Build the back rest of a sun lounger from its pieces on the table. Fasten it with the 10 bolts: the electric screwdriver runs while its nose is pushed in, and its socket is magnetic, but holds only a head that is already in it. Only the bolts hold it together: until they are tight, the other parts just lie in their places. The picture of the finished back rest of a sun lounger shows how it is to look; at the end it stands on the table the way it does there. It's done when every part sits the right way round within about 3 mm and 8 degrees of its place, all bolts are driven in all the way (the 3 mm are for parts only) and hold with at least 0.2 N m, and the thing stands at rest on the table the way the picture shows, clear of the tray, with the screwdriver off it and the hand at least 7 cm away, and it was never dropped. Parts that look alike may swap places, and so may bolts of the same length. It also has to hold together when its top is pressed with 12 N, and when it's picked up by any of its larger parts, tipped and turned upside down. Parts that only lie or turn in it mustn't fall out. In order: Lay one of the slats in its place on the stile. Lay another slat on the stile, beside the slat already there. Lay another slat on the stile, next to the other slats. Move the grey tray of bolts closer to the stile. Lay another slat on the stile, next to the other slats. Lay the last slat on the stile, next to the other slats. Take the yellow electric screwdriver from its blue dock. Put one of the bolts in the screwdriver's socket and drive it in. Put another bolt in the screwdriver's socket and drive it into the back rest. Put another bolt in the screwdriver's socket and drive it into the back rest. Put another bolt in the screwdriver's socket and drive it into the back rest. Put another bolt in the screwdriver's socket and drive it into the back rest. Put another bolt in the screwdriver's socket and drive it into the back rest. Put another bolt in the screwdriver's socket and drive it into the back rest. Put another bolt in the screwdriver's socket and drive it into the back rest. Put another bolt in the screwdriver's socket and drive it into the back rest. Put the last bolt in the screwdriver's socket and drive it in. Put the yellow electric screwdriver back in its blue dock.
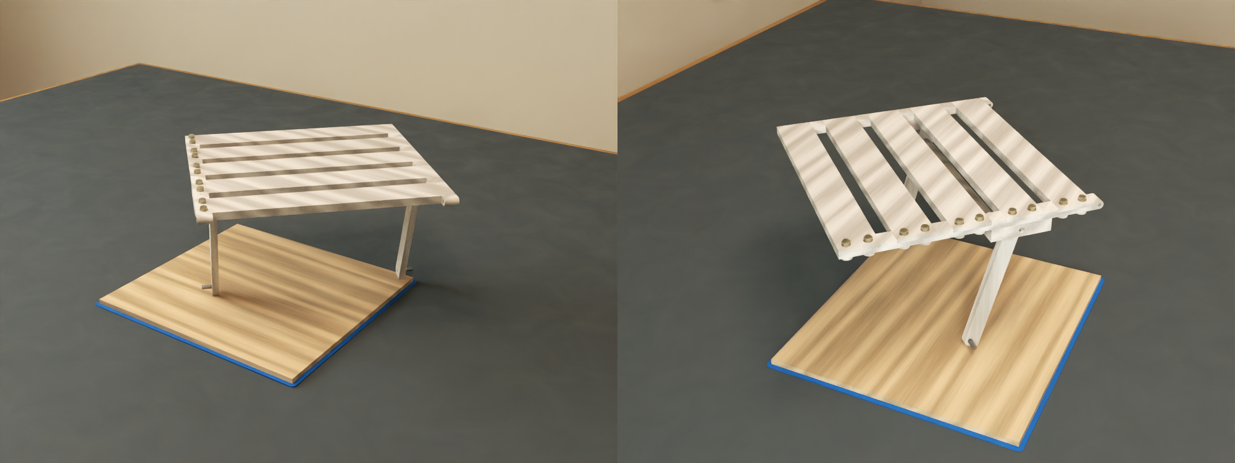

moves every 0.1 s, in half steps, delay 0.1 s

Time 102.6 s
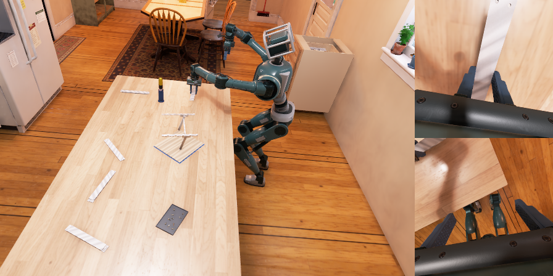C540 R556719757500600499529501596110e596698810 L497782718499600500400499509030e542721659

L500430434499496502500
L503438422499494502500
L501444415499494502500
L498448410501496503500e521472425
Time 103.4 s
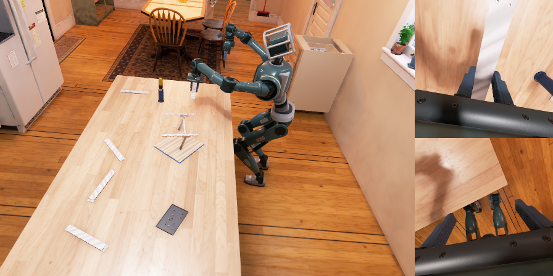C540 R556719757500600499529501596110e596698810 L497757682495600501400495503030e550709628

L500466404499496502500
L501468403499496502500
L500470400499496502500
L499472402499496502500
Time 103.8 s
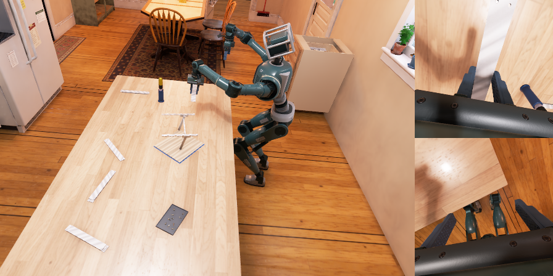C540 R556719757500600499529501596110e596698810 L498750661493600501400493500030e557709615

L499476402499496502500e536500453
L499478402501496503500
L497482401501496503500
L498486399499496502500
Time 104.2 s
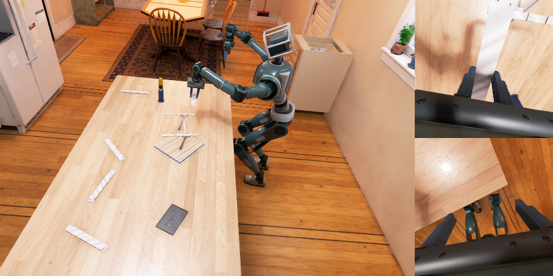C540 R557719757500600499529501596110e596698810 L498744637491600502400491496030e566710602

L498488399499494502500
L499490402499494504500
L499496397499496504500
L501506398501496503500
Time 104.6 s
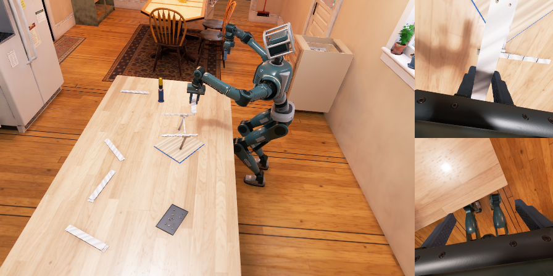C540 R556719757500600499529501596110e596698810 L498742618489599501401489493030e571712598

L500516400501496503500
L498528410499494504500
L498544423499494504500
L499552444501496503500
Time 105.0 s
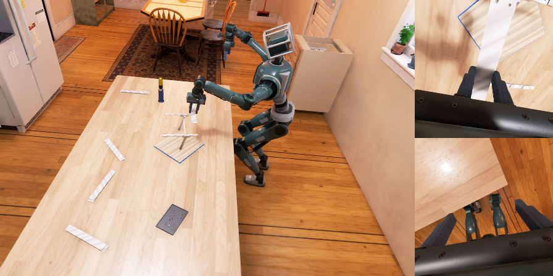C540 R557719757500600499529501596110e596698810 L499748595487599501401487489030e577717592

L500552464501496503500
L500542483
L499526496
L500512500
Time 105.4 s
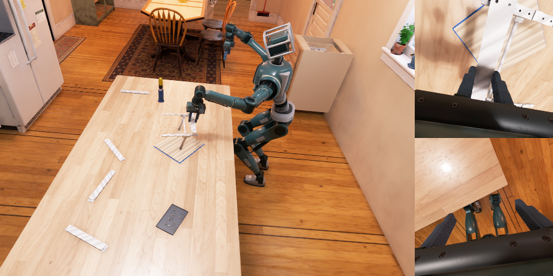C540 R556719757500600499529501596110e596698810 L499757590486599502402486487030e579720591

hold
hold
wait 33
L500502500
L498508499
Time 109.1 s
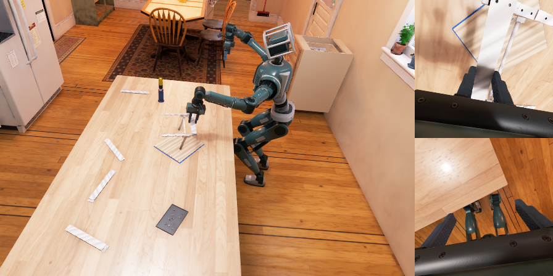C540 R556719757500600499529501596110e596698810 L499758590486599502402486487030e579720590

L499510497
L498510499
L500510500
L500508500
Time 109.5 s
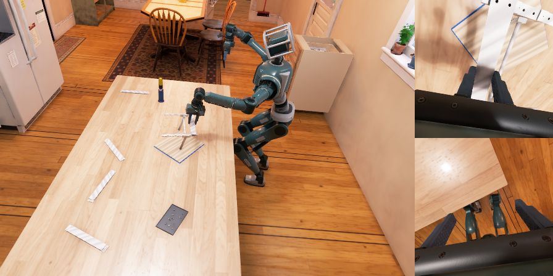C540 R556719757500600499529501596110e596698810 L498760590486599502402486487030e579720590

L501504498
L501502496
L502504494498500499500
L501506496496500501500
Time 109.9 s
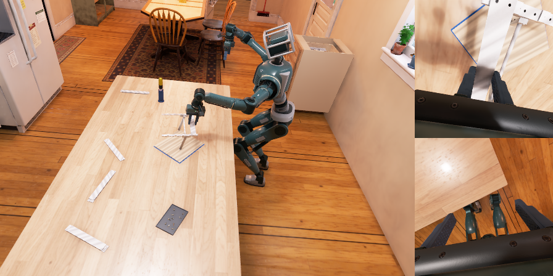C540 R557719757500600499529501596110e596698810 L498761589486599501402486487030e579720590

L503508499494500500500
L506504500
L506502500499500496500
L504504499502500490500
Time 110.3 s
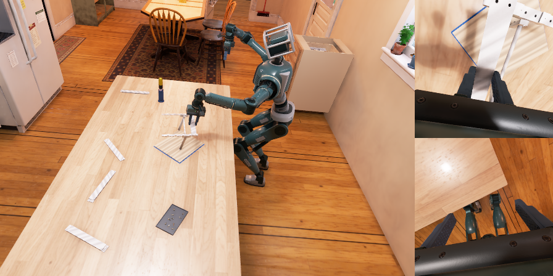C540 R556719757500600499529501596110e596698810 L499761589486599498402486488030e580721590

L504504499502500484500e474484518
L504504501503500480500
L502504501502500482500
hold
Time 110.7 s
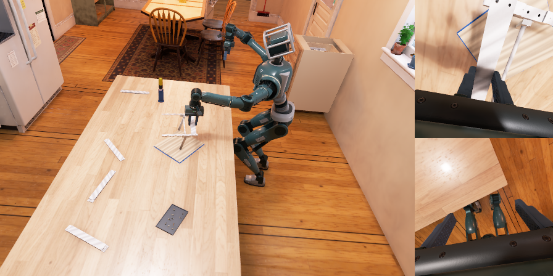C540 R556719757500600499529501596110e596698810 L499762589497600500401497487030e575718593

L500502500
hold
hold
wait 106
L500500500500500500514
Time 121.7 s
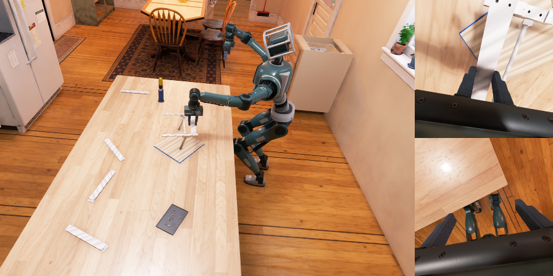C540 R557719757500600499529501596110e596698810 L499762589500600500401500487030e573718595

L500502500500500500505
hold
L499498508
L497494520
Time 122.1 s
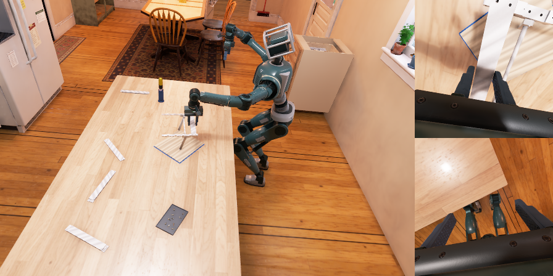C540 R556719757500600499529501596110e596698810 L499762590500600500401500487035e573718595

L497490533
L496488541
L496484541
L495480537
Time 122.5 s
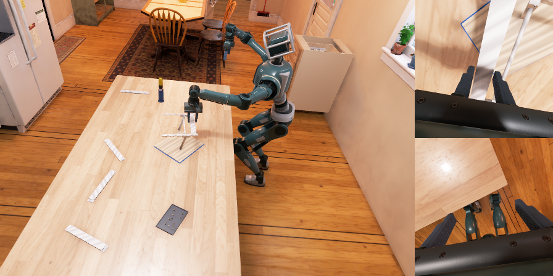C540 R556719757500600499529501596110e596698810 L498760598500600500401500487035e572717596

L498478529500502500500
L499478521500506500500
L500476530500516500500
L503472550500530500511
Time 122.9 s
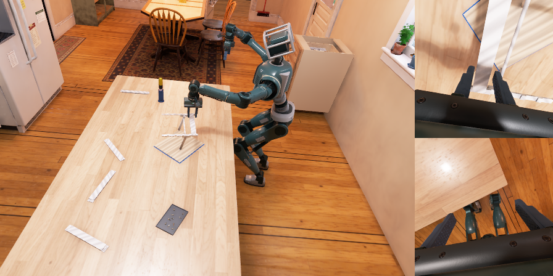C540 R556719757500600499529501596110e596698810 L498755603500600500400500491035e571715597

L506476572500542500500
L511488587501548498500
L515500595501548498500
L516508597500548500500e489492513
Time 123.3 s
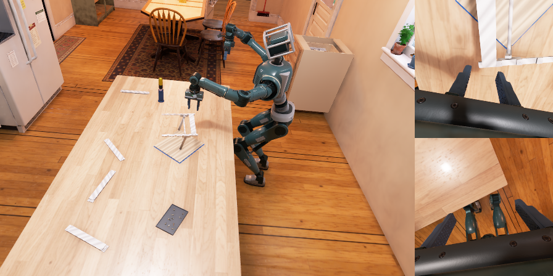C540 R556719757500600499529501596110e596698810 L499751619500600500403500523046e569714599

L517516595500544500500
L515520595501540498500
L516524597501542498500
L517524595502540501500
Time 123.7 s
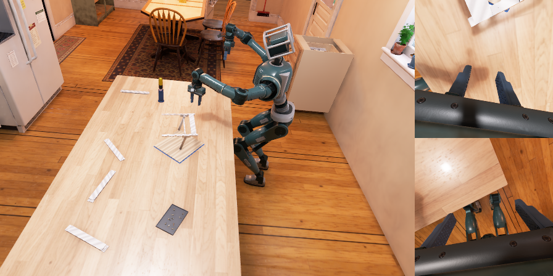C540 R556719757500600499529501596110e596698810 L502755640500600499416501554046e566713602

L517524595502540501500
L515524595503540499500e470494536
L517526595501540498500
L517528595500540500500
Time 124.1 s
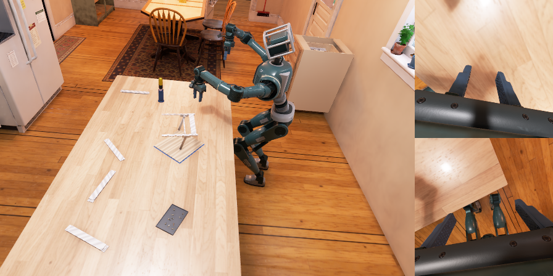C540 R556719757500600499529501596110e596698810 L505760661500600500436500577046e560713609

L515528593502540501500
L515526593502540501500
L517528593500540500500
L516528591500540500500e472500560
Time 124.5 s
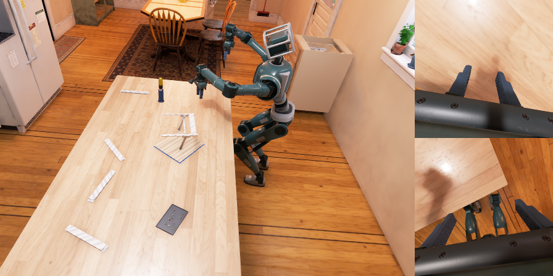C540 R556719757500600499529501596110e596698810 L509766682500600500462500593046e553713620

L517532593500544500500
L517534593502546501500
L517532589502548501500
L515528582500550500500
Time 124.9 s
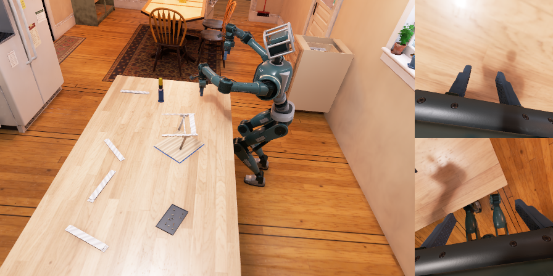C540 R556719757500600499529501596110e596698810 L512773703500600500496500600046e546715634

L512522562500544500500
L507514541502532501500
L503506520502518501500
hold
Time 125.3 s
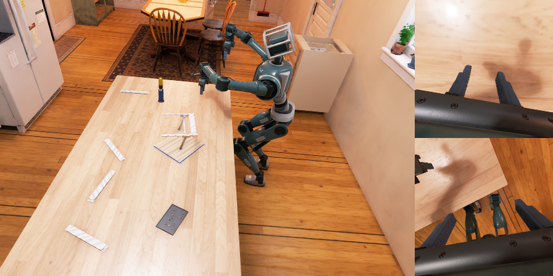C540 R556719757500600499529501596110e596698810 L514777714500600500524500597046e543717645

L500500500500502500500
L500500500
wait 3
B500497501
B500493504
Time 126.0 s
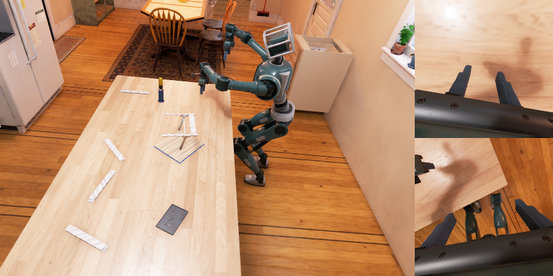C540 R556719757500600499529501596110e596698810 L514778715500600500526500596046e543718646

B500489506
B500485508
B500480510
B500477512
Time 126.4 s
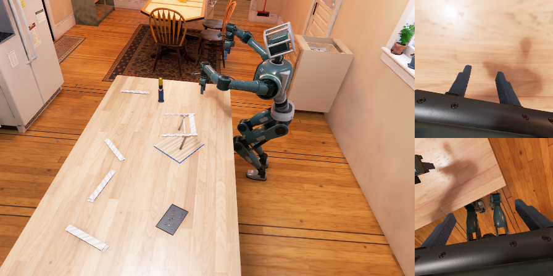C540 R557719760500600499527500596110e596698816 L515778717500600500524500597046e547718650

B500474513
B500471515
B500468516
B500466518
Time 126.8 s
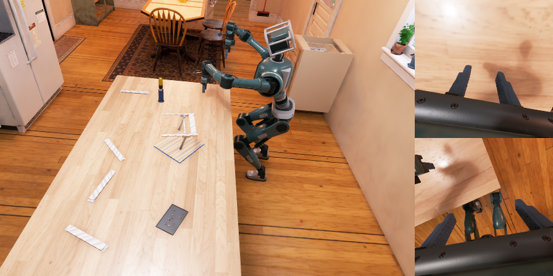C540 R558719767500600499524500597110e595698822 L518778722500600500521500598046e551718655

B500465518
B500464519
B500462519
B500462520
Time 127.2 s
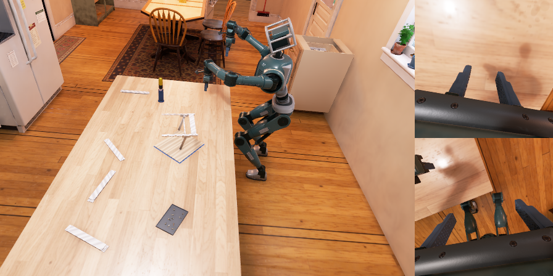C540 R559719778500600499518501598110e592698837 L522778731500600500514500599046e560718667

B500462520
B500463519
B500465518
B500467517
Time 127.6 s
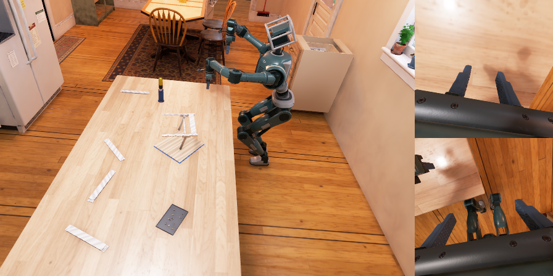C540 R560719787500600499512501599110e590698847 L525778738500600500509500600046e566718676

B500469516
B500472515
B500474513
B500478511
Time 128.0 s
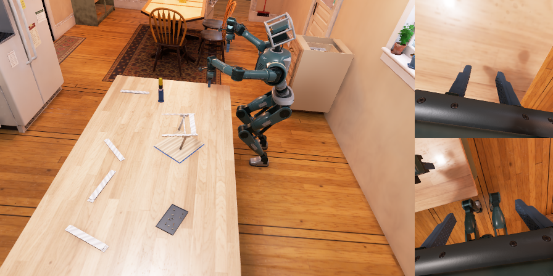C540 R560719797500600499507501600110e586698859 L528778746500600500504500600046e573718687

B500481510
B500485508
B500490505
B500494503
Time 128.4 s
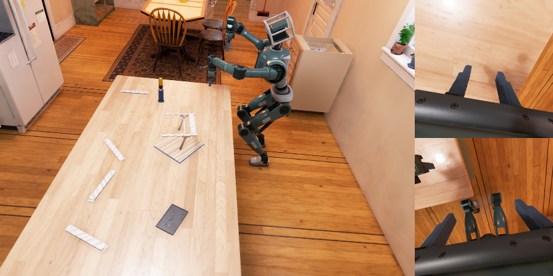C540 R560719801500600499504501600110e585698863 L529778750500600500501500600046e575718691

hold
B500498503
B500497506
B500494511
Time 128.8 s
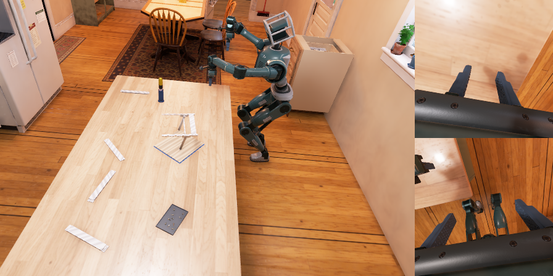C540 R560719802500600499503501600110e584698864 L530778751500600500500500600046e576718692

B500491515
B500488519
B500485523
B501483527
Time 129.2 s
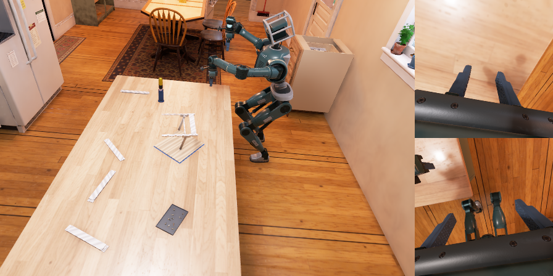C540 R559719801500600499499501600110e581698864 L531778748500600500496500600046e579718692

B501481531
B501480534
B500477538
B501475542
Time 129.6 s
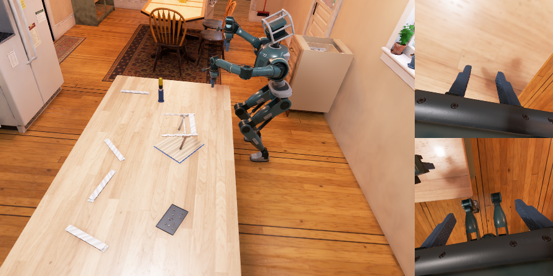C540 R557719800500600499490501599110e573698865 L534778745500600500487500599046e588718693

B501473544
B501471548
B501469551
L500500500 B502468554
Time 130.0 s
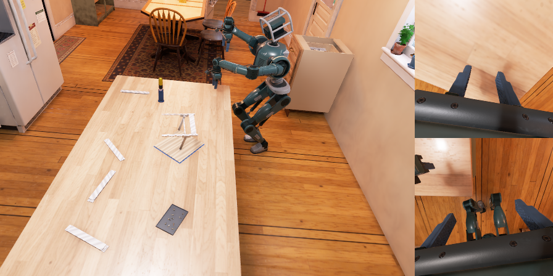C540 R555719797500600500475500597110e558698863 L540778739500600500471500596046e603718696

B502467555
B502466557
B502464560
B502462562
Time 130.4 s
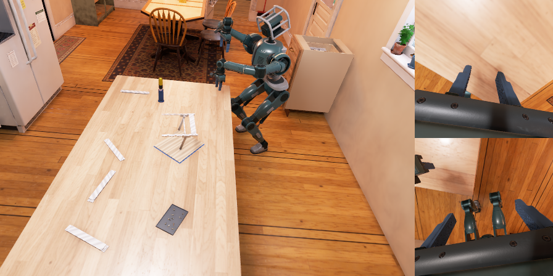C540 R552719793500600500458500591110e544698859 L548778733500600500455500590046e618718702

B502462562
B502462564
B502461565
B503461565
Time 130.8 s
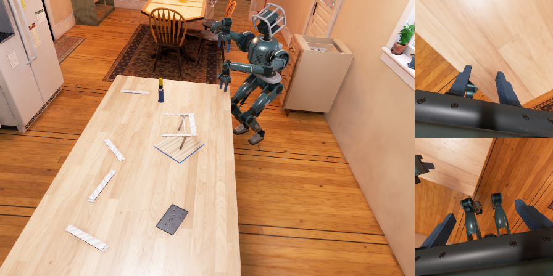C540 R550719788501600500441501581110e530698851 L558778729500600500439500579046e632718712

B503460566
B502460567
B502460567
B502461564
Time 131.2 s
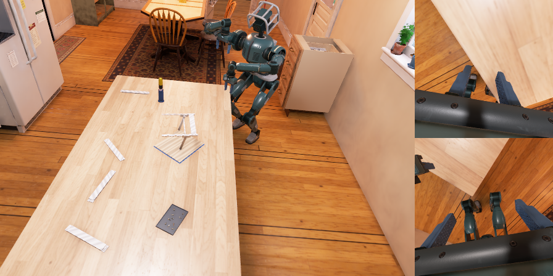C540 R549719783501600500426501568110e517698841 L569778727500600500424500565046e645718725

B503461564
B503463563
B502463562
B502464560
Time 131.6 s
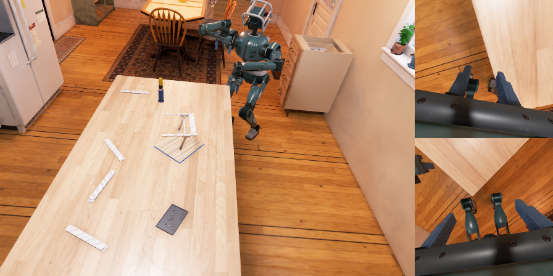C540 R549719778501600500414501552110e506698828 L579778726500600500413500549046e654718740

B502465559
B502466556
B501468553
B501468552
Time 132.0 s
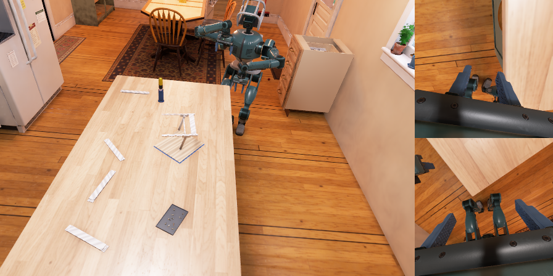C540 R550719774501600500407500536110e499698815 L589778728500600500406500533046e660718754

B501471549
B501472547
B501474543
B501476540
